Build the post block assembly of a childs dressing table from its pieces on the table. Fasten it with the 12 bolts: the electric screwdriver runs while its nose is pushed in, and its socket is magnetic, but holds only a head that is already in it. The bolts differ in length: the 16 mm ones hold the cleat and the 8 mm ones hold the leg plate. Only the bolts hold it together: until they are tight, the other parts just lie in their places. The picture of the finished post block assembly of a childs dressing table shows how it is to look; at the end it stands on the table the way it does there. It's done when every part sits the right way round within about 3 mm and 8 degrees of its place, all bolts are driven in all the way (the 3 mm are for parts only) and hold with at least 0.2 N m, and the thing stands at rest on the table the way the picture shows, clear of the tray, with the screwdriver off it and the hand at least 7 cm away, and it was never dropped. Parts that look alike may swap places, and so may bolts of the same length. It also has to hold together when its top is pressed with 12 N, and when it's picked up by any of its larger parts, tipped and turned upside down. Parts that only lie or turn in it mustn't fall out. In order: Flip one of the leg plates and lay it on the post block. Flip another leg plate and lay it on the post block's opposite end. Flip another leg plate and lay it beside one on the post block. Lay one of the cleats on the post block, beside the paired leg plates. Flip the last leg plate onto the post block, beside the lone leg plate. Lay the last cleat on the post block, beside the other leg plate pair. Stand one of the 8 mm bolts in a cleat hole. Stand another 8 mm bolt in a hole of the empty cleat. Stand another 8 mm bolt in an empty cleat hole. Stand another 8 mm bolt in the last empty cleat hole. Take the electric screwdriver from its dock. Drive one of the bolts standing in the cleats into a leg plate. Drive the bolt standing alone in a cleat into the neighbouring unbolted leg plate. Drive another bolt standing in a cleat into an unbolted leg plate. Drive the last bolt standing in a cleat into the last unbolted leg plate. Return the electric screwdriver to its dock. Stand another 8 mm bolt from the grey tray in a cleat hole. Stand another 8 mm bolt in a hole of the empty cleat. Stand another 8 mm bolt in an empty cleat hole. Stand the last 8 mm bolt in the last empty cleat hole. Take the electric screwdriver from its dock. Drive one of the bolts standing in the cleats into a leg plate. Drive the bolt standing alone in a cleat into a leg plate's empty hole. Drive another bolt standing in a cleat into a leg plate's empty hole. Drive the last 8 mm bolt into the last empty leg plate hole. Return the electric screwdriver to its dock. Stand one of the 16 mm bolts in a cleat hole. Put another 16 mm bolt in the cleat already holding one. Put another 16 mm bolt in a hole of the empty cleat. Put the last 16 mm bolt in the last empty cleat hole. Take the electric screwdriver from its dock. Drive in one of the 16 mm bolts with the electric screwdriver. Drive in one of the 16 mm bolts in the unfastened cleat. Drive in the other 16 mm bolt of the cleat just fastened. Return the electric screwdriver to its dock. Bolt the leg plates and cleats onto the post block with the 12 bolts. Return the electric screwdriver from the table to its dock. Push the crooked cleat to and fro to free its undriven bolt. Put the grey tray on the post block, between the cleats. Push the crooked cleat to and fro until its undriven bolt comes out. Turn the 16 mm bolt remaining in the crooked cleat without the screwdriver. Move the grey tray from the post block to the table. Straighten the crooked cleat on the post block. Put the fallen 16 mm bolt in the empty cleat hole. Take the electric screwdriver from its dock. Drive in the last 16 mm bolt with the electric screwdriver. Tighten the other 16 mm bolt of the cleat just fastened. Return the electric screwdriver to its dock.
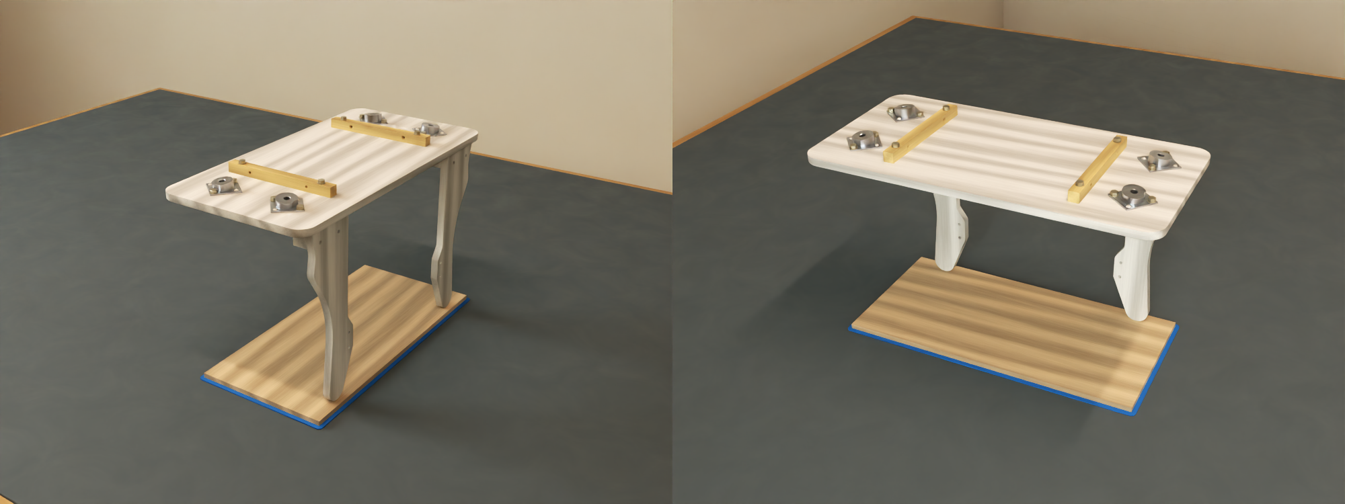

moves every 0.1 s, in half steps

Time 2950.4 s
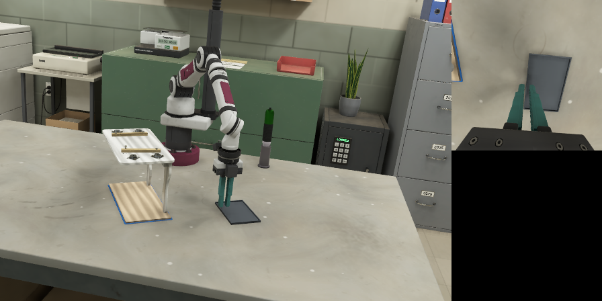C519 R512659594500600500594500535010

R502512499
R502518499
R503522500500502500500
R503520500
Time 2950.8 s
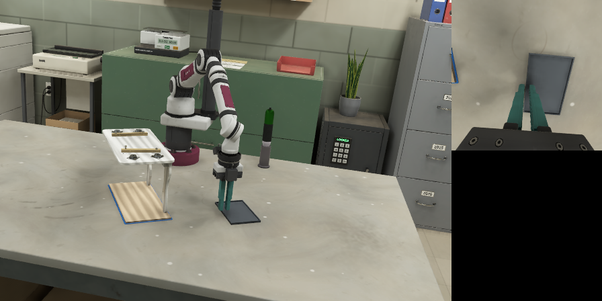C519 R512662594500600500594500535010

R502514499
R500510500
R500506500
hold
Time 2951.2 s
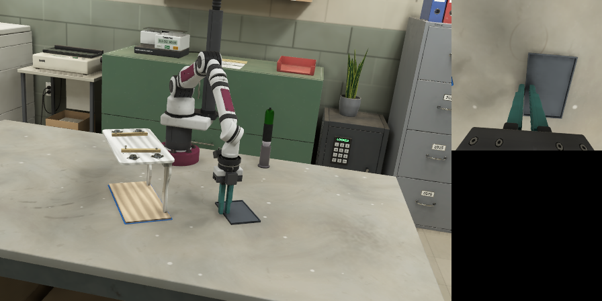C519 R512665594500600500594500534010

R500500500500500500490
hold
hold
hold
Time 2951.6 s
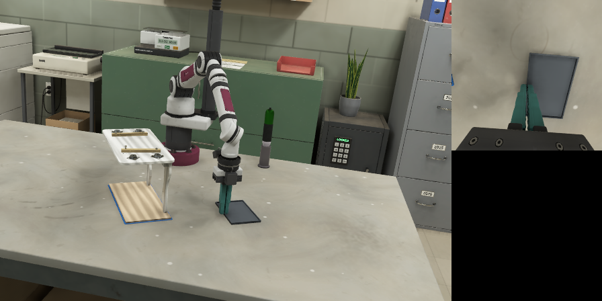C519 R512665594500600500594500534002

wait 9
R503500500
R503498500
R503496500
R503490500
R503484500
R503484500
